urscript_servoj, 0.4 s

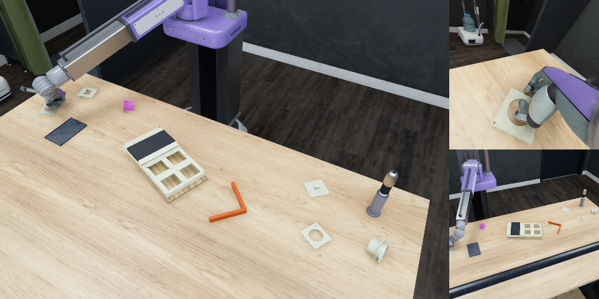R joints 21 74 281 -37 -90 142, 668 -375 -2, 13 -25 -96, -89 -46 0, 4, tips 18 32 104, 18 64 105, 6 37 87, -8 32 78, -18 32 70. Torso joints 660. Base. Camera 1428 928 1021, -62 -33 -71, -48 88 1
servoj([0.3632, 1.2863, 0.281, -0.6493, -1.5696, 2.4868])
rq_move(245)
set_thumb([0.018, 0.032, 0.104])
set_index([0.018, 0.064, 0.105])
set_middle([0.006, 0.037, 0.087])
set_ring([-0.008, 0.032, 0.078])
set_little([-0.018, 0.032, 0.070])
set_torso([0.660])
set_base([0.000, 0.000, 0.0000])

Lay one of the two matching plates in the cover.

servoj([0.3642, 1.2841, 0.282, -0.6494, -1.5673, 2.4871])
rq_move(244)
set_thumb([0.017, 0.031, 0.104])
set_middle([0.006, 0.037, 0.086])
set_little([-0.018, 0.032, 0.071])
